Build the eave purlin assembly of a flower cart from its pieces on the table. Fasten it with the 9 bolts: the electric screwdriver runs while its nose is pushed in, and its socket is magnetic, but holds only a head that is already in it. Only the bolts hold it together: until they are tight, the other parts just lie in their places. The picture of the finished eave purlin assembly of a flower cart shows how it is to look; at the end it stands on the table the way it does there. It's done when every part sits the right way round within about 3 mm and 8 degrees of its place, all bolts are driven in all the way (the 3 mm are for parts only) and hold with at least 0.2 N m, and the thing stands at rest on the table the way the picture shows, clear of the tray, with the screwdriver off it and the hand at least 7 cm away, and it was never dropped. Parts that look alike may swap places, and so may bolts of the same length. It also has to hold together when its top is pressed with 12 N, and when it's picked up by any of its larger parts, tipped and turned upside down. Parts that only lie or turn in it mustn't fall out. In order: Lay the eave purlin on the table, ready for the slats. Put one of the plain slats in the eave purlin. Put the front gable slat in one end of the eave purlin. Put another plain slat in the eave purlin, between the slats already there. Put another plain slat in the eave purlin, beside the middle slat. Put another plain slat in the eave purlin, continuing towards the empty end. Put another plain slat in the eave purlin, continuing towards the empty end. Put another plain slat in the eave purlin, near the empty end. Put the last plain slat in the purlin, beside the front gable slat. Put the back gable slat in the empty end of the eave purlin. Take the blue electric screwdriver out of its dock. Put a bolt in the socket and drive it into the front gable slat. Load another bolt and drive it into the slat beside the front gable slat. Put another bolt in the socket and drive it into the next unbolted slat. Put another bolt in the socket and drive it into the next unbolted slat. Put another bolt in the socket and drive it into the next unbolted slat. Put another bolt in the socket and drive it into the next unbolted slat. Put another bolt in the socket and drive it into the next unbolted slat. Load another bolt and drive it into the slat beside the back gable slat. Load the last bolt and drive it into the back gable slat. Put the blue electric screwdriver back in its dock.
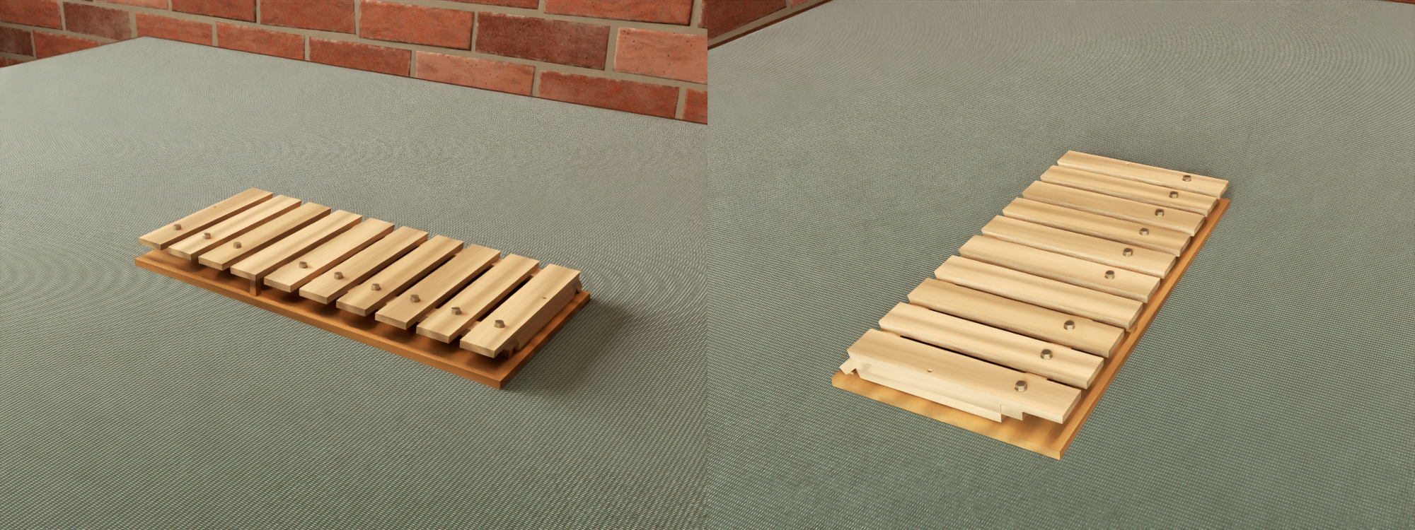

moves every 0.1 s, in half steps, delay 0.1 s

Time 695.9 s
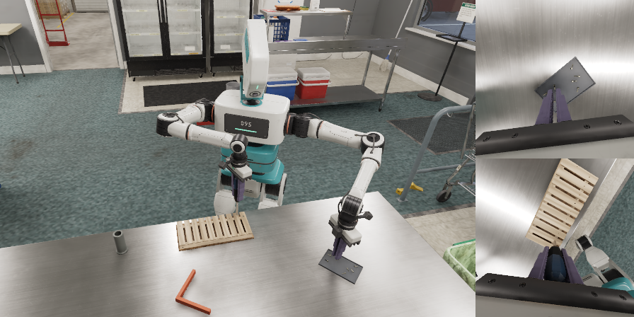C533 R505719513500600500445500583031e432643533 L604747459499600499538499408008e638654521

hold
hold
hold
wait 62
R500500500 L500504500500500498500
L500506500
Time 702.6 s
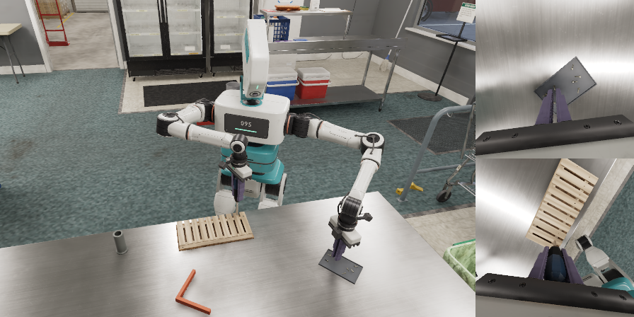C533 R505719512500600500445500583031e432643533 L604749459499600499538499407008e638654521

R500502500 L498512500e498510498
R500502500 L498516498
R500500500 L500514498
R500500500 L498512498498498500500
R500504502 L498512500
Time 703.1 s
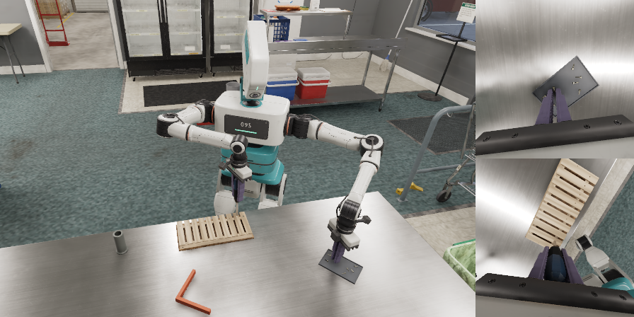C533 R505719512500600500445501583031e432644533 L604752459500600499538499408008e637656520

R500504500 L500508502500500500492
R500502500 L500506500
R500502500
hold
L502506500
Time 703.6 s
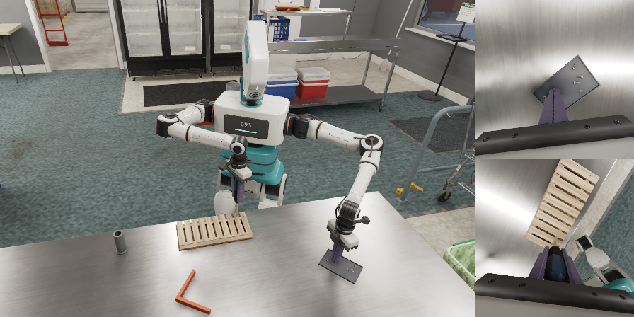C533 R504721513500600499445501583031e432645533 L603753459500600498538498408001e637656520

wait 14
L502504500
R500500500 L502496500
R500504500 L500486502500504500500
R500506500 L491474505500512502500e509506511
R500508500 L483466506499522506500
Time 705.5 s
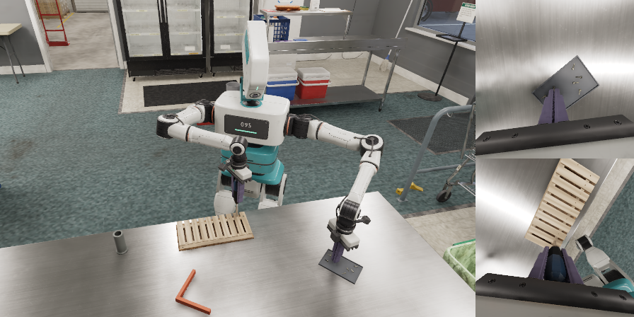C533 R504721513500600500445500583031e432645533 L603752459500600498537498407002e637656520

R500508500 L472466511501534510500
R500512500 L464468514501546512500
L455474519498556514500
L451478520498562516500
R500508500 L451482522498564516500
